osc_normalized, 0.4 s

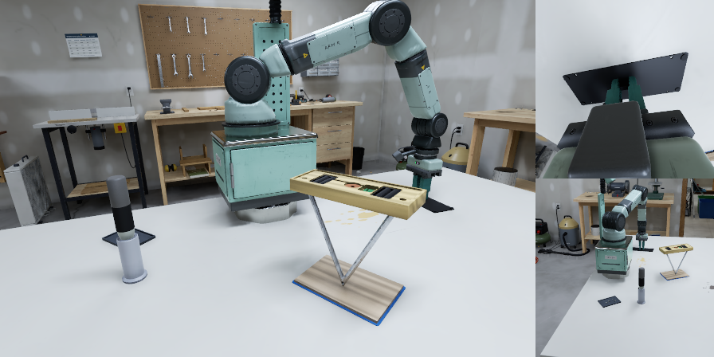R 123 481 16, 0 -1 -100, 100 -6 0, 17. Camera 816 -258 370, -91 30 -30, 33 94 -4

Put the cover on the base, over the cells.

[0.000, -0.013, 0.073, -0.002, 0.001, 0.007, 1.00]
